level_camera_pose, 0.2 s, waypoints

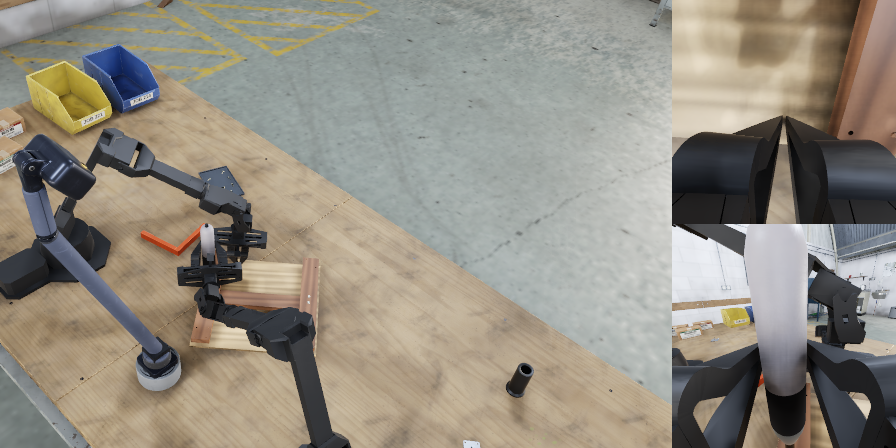R -198 1154 1104, -19 1 98, 98 -1 19, 32. L -135 1321 1209, 0 100 0, -100 0 0, 3. Camera 1339, 7 69 72, 99 -10 0
R451789526481501598598499519032 L466830552500600500400500500003

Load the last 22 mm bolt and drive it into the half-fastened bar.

R451788526481501598598500519022 L466830552500600500400500500004
